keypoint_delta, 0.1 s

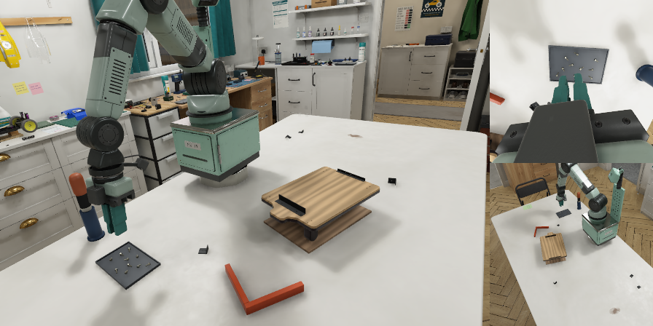R -330 396 567, -5 99 -12, -90 0 43, 12. Camera 517, -3 41 91, 100 8 0

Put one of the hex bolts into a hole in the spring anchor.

R516517504484498486489498495
